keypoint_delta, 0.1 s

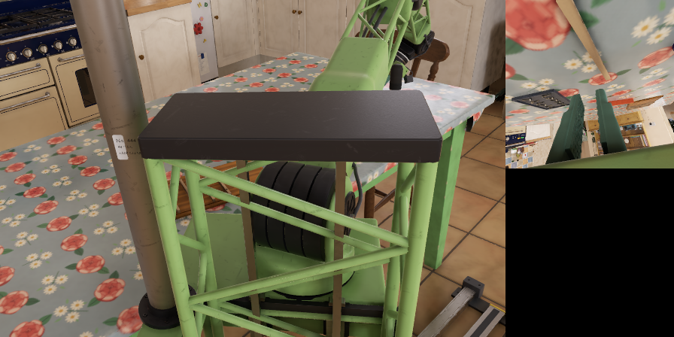R 355 579 1457, -67 71 -24, 34 0 -94, 18. Base. Camera 633, -4 50 87, 100 7 0

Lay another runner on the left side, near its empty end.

R496505493505501479514501482 B500500500
